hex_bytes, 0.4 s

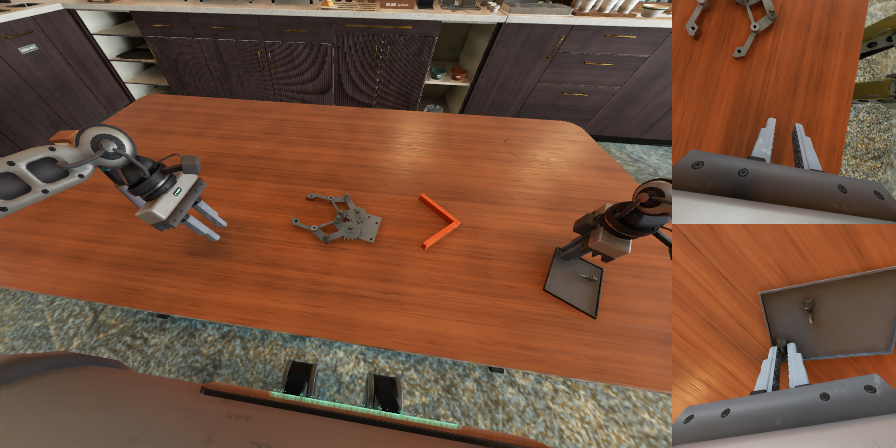R 559 466 277, 7 99 10, -61 12 -79, 12. L -255 382 284, 42 90 -6, -14 0 -99, 24. Base. Head 8 52. Camera 1245, 0 79 61, 100 0 0

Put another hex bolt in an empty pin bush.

800800800800800800FC6800800800800800800C7C800800800800800
